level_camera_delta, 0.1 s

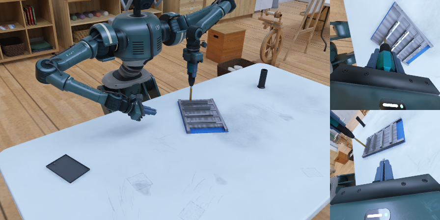R -36 715 1207, 79 45 42, 27 36 -89, 2. L 152 622 1444, 1 100 0, 51 -1 -86, 33. Base. Camera 1575, 1 50 86, 100 -3 0

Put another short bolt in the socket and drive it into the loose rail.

R522502519490493485498 L500500500499500501467 B500500500
